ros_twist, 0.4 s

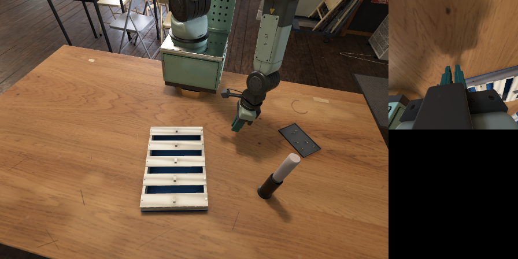R 278 226 73, 2 -16 -99, 100 10 1, 11. Camera 777 154 651, -61 -11 -79, -22 97 4

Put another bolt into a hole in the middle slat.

twist: {linear: {x: -0.039, y: 0.230, z: -0.006}, angular: {x: 0.44, y: -0.01, z: -0.44}}
gripper: {position: 0.011}
